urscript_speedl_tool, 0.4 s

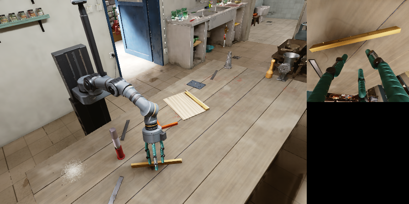R -69 823 594, 2 93 -38, 84 18 51, 64. Base. Camera 1657, -6 58 81, 99 10 0

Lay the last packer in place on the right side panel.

speedl(in_tool([0.008, 0.003, 0.025, 0.00, 0.00, 0.00]), a=5)
rq_move(127)
set_base([0.000, 0.000, 0.000])
